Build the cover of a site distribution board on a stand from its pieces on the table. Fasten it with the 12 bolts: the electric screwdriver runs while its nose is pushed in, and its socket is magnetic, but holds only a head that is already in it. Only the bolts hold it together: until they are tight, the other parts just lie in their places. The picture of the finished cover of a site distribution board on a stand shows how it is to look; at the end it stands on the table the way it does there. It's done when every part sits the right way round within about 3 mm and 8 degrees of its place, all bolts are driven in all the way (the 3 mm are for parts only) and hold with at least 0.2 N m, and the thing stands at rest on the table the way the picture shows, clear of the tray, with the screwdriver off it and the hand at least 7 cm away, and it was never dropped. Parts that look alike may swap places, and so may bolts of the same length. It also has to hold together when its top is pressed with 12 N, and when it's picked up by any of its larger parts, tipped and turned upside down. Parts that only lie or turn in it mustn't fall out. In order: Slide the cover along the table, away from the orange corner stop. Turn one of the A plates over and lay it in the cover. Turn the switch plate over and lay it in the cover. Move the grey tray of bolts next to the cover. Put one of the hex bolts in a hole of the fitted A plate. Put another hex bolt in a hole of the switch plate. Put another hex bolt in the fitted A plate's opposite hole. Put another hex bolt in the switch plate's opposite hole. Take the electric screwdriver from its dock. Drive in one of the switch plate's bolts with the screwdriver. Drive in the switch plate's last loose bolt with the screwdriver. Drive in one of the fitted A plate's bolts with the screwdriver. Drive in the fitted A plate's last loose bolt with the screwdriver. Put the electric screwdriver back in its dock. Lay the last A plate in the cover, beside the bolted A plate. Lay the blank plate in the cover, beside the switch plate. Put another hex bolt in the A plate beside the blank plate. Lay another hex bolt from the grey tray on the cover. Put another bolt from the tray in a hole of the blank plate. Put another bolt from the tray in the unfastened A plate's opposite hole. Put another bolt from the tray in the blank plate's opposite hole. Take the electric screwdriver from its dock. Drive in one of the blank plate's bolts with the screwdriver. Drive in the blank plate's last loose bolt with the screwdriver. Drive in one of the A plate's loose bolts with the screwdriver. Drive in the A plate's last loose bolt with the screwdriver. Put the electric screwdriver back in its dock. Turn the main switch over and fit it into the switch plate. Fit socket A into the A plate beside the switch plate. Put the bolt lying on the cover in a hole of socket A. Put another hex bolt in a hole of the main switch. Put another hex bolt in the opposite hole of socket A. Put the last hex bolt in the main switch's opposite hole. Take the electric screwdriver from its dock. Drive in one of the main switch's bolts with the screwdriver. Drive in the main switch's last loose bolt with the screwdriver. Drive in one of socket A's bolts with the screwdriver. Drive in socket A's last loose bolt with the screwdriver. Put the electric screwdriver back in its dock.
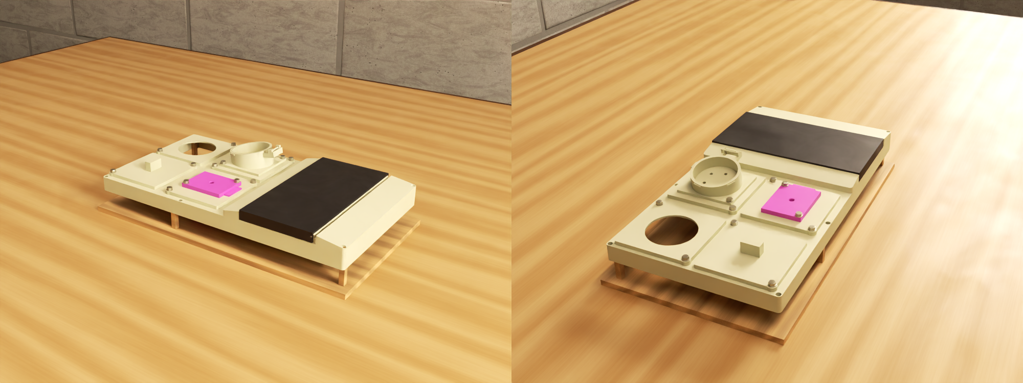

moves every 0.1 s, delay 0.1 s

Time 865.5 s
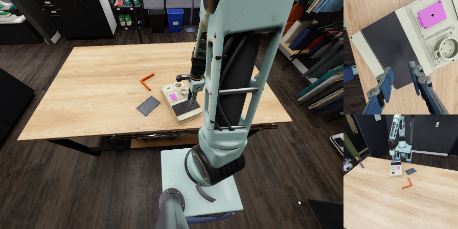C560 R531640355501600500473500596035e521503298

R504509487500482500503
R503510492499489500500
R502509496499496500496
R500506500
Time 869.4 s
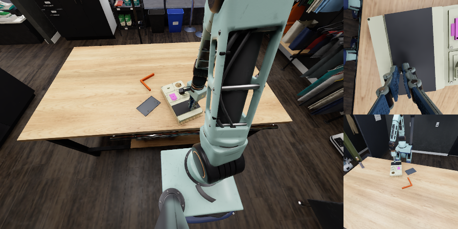C560 R532648350501600500449500586007e523504302

hold
hold
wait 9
R500498500
R500496500
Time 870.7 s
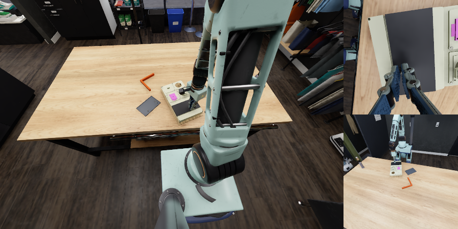C560 R532648350501600500448500585007e524504301

R498493500500495500500
R497491500500488499500
R495492501500479499500
R492496501500471500500
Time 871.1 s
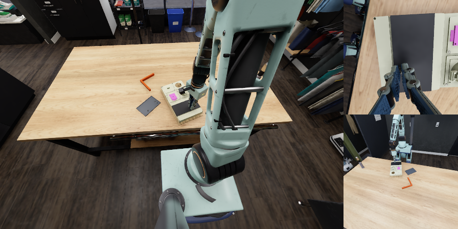C560 R532645350501600500438501578007e524503299

R492499501500467500500
R492500501500465500500
R491500501499464500500
R491500501499465500500
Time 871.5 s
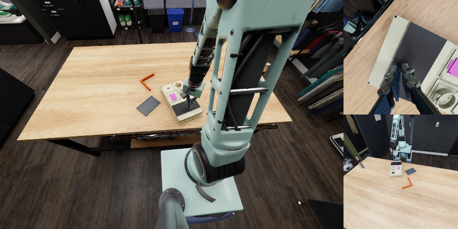C560 R528644350501600501410501544007e525502298

R491500501500465500500
R491500501500464501500
R492500501500465501500
R491501501500465500500
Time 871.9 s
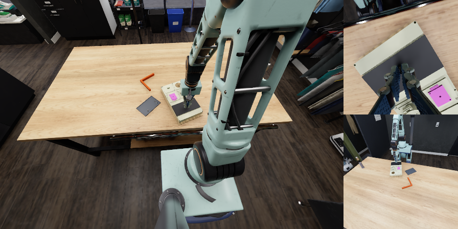C560 R523644351500600501401500485007e527503299

R490500500500464500500
R491499500500464500500
R492499500500465500500
R492500501500465500500
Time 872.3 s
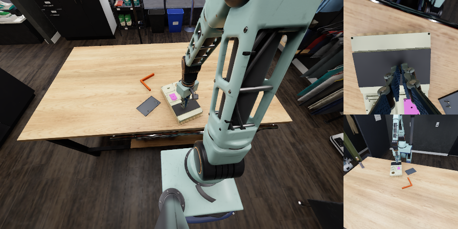C560 R520644351500600501419500441007e529503299

R491501501500464500500
R491500502500464501500
R491500502500465501500
R491500501500465500500
